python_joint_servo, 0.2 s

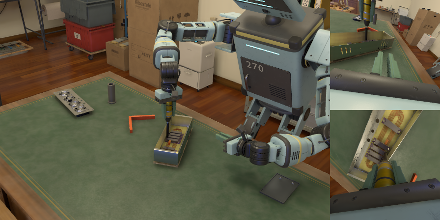R joints 121 32 -107 87 -83 75 -22, 560 -180 142, 1 2 -100, 96 -26 0, 32. L joints 60 28 -40 78 120 -73 96, 499 62 115, -17 -97 -17, -99 17 0, 12. Torso joints 422. Base. Camera 1550 775 918, -62 -62 -48, -71 70 2
right.servo_j([2.112, 0.563, -1.870, 1.510, -1.454, 1.312, -0.388])
right.gripper.move(0.032)
left.servo_j([1.050, 0.483, -0.702, 1.366, 2.096, -1.272, 1.669])
left.gripper.move(0.012)
torso.move(0.422)
base.move(0.000, 0.000, 0.000)

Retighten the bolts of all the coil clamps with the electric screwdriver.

right.servo_j([2.115, 0.566, -1.867, 1.513, -1.451, 1.315, -0.387])
right.gripper.move(0.000)
left.servo_j([1.051, 0.483, -0.702, 1.366, 2.096, -1.272, 1.670])
